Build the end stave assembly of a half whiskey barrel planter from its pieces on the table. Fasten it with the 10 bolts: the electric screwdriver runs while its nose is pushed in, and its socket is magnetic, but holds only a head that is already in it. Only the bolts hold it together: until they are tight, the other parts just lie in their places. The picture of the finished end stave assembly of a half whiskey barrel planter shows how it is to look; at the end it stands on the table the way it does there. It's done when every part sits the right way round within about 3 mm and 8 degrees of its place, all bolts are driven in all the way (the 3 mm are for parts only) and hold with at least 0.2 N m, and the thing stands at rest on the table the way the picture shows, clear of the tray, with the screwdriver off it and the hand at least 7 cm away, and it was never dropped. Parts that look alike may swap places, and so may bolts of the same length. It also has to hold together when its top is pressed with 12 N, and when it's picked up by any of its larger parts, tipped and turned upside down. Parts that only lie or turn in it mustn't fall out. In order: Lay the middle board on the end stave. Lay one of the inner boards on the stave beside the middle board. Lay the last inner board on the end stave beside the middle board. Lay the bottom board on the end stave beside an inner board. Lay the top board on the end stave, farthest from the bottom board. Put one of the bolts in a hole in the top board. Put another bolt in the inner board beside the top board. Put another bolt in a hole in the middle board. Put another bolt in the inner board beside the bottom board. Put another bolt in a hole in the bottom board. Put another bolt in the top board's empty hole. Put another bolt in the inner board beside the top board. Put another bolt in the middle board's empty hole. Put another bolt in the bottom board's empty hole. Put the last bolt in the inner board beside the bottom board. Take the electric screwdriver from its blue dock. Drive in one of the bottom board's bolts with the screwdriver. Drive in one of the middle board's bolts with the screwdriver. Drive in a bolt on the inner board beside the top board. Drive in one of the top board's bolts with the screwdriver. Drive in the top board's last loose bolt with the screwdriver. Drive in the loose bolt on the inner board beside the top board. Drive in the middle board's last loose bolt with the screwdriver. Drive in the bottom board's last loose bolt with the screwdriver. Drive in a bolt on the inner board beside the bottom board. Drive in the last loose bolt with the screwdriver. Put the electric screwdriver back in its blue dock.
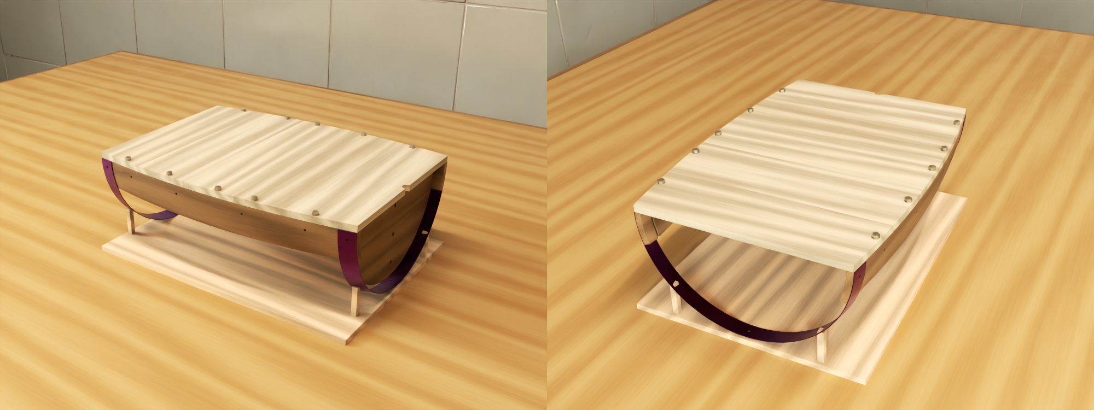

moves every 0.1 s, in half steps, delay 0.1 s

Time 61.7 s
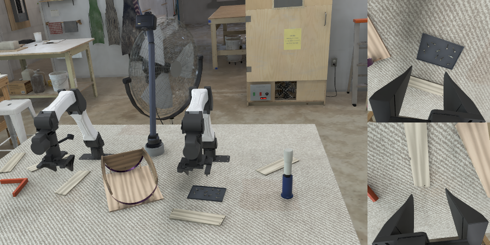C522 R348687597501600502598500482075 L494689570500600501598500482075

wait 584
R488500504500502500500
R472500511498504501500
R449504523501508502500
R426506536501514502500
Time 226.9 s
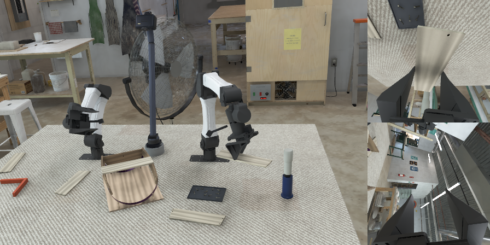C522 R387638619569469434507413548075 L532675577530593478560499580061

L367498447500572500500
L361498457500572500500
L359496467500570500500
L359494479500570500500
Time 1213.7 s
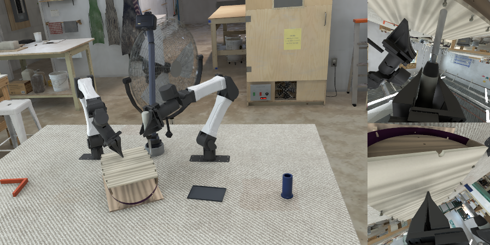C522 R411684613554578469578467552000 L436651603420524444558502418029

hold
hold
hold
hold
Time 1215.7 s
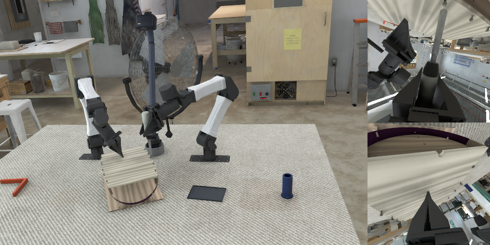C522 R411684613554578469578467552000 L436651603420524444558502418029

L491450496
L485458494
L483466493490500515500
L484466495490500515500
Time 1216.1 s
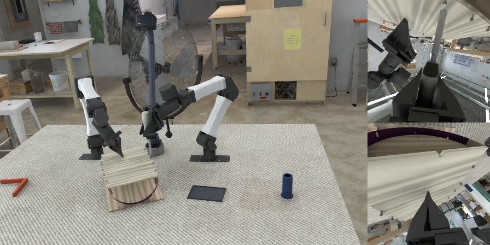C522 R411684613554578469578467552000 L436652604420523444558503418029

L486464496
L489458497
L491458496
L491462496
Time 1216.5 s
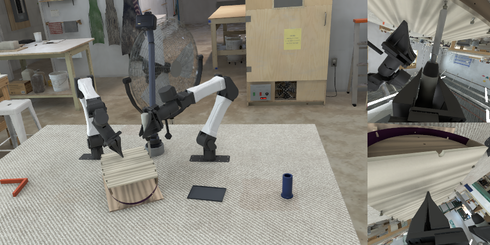C522 R411684613554578469578467552000 L435653604420524444558502418029

L494466497491500514500
L494470497492500511500
L496476500495500507500
L500484500496500505500
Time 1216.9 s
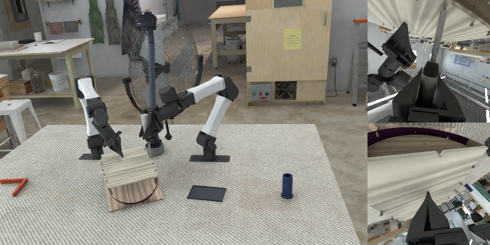C522 R411684613554578469578467552000 L435654604420524445558502418029

L502488499497500504500
L497482495497500506500
L492476493495500507500
L491474491
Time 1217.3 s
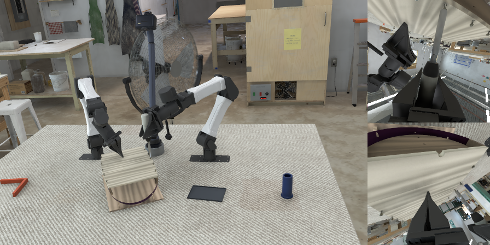C522 R411684613554578469578467552000 L435654604420524444558502418029

L488474491
hold
hold
hold
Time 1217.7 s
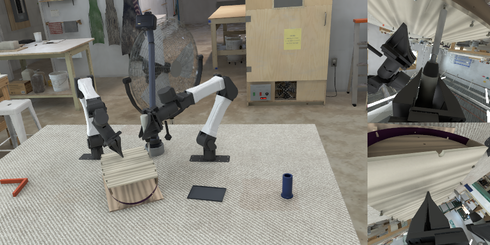C522 R411684613554578469578467552000 L435655603421525444558502418029

L493470495
hold
hold
hold
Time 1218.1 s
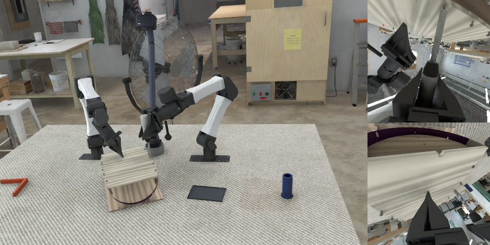C522 R411684613554578469578467552000 L435655603421525444558502418029

hold
hold
hold
hold
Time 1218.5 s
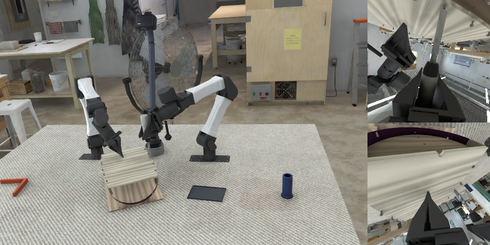C522 R411684613554578469578467552000 L435655603421525444558502418029

hold
hold
hold
hold
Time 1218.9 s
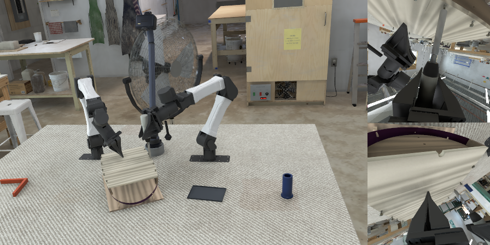C522 R411684613554578469578467552000 L435655603421525444558502418029

hold
hold
hold
hold
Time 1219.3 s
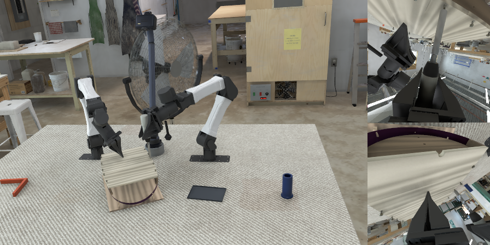C522 R411684613554578469578467552000 L435655603421525444558502418029

hold
hold
hold
hold
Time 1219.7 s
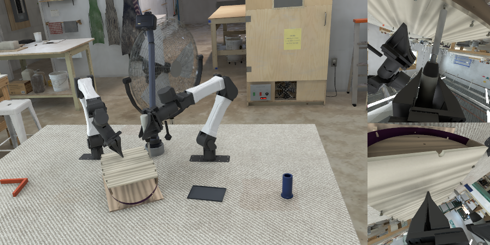C522 R411684613554578469578467552000 L435655603421525444558502418029

hold
hold
hold
hold
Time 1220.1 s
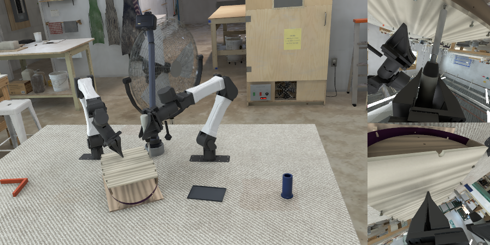C522 R411684613554578469578467552000 L435655603421525444558502418029

hold
hold
hold
hold
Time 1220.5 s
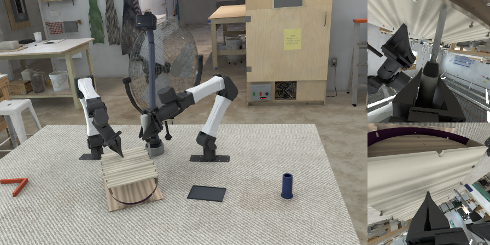C522 R411684613554578469578467552000 L435655603421525444558502418029

hold
hold
hold
hold
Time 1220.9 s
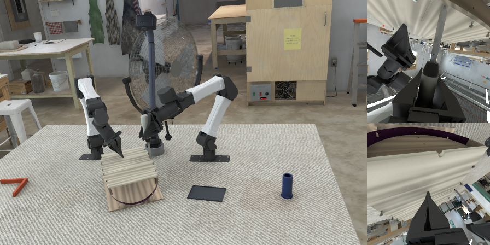C522 R411684613554578469578467552000 L435655603421525444558502418029

hold
hold
hold
hold
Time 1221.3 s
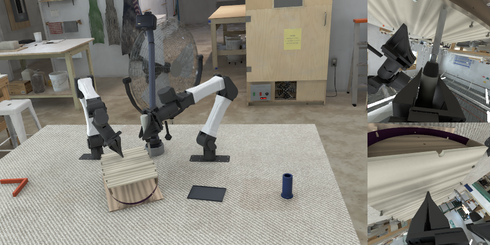C522 R411684613554578469578467552000 L435655603421525444558502418029

hold
hold
hold
hold
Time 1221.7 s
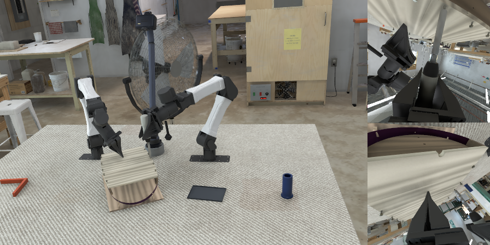C522 R411684613554578469578467552000 L435655603421525444558502418029

hold
hold
hold
hold
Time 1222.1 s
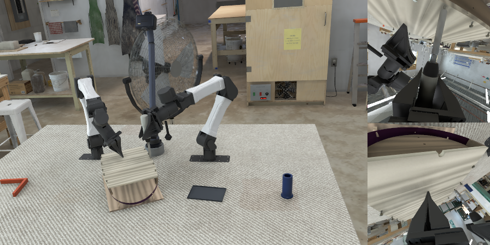C522 R411684613554578469578467552000 L435655603421525444558502418029

hold
hold
hold
hold
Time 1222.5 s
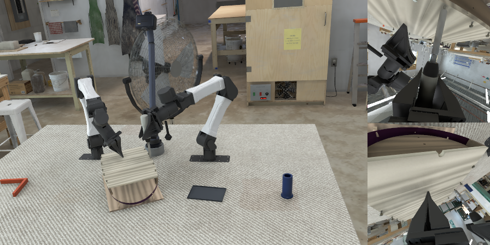C522 R411684613554578469578467552000 L435655603421525444558502418029

hold
hold
hold
hold
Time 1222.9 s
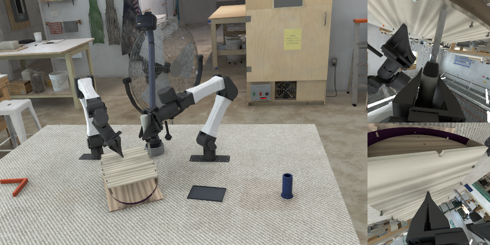C522 R411684613554578469578467552000 L435655603421525444558502418029

hold
hold
hold
hold
